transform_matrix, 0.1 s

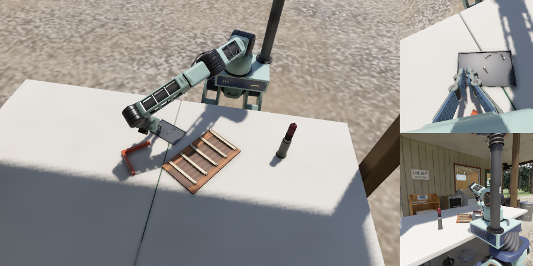R 407 -333 32, -58 12 -80, 19 98 1, 7. Base. Camera 1290 -49 1035, -66 -6 -75, -15 99 5
matrix: -0.791 0.192 -0.580 0.407 0.147 0.981 0.125 -0.333 0.593 0.014 -0.805 0.032; gripper: 0.007
base: 0.000 0.000 0.000

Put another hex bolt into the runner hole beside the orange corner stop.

matrix: -0.808 0.171 -0.564 0.410 0.133 0.985 0.107 -0.333 0.574 0.012 -0.819 0.051
